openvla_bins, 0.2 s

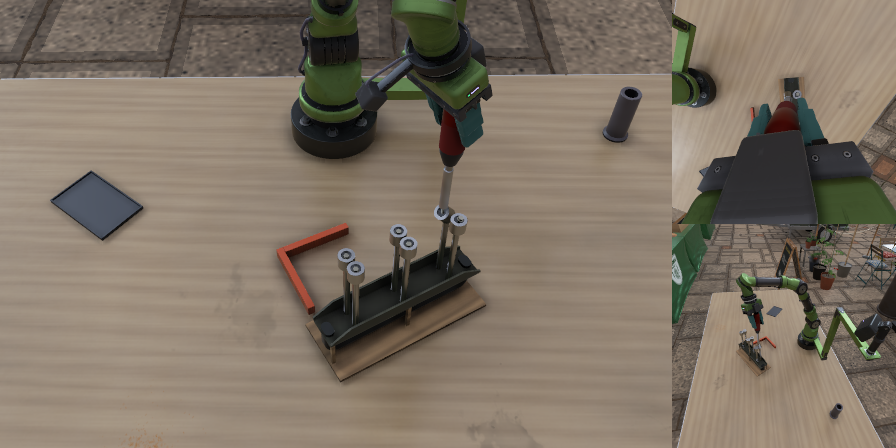R 151 -125 856, 30 44 85, 57 63 -53, 38. Camera 956, -2 -63 -78

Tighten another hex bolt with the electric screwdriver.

135 123 128 128 128 128 78
